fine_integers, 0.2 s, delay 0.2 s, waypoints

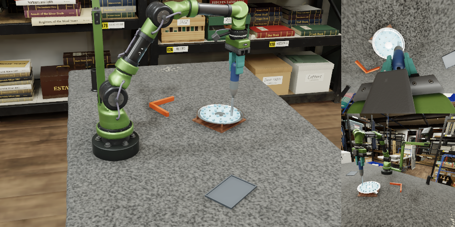R 475 90 1007, 3 -1 -100, 23 -97 1, 34. Camera -90 -1337 1534, 19 88 -43, 98 -21 1
47544,9008,100703,31112,3558,398,3359

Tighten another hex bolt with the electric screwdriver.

48054,8821,100836,31256,3587,619,0
